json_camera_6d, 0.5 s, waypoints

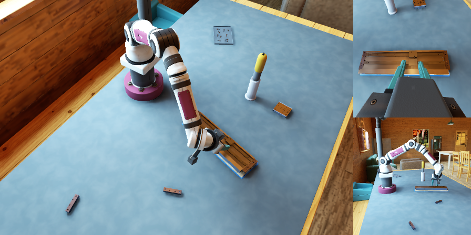R 165 91 1044, 44 13 89, 60 69 -40, 34. Camera 946, 0 -61 -80
{"arm": {"position": [0.165, 0.091, 1.044], "rotation": [0.666, -0.711, -0.226, 0.603, 0.691, -0.398], "gripper": 0.034}}

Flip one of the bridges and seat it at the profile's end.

{"arm": {"position": [0.142, 0.096, 1.023], "rotation": [0.953, -0.295, -0.072, 0.270, 0.933, -0.239], "gripper": 0.074}}
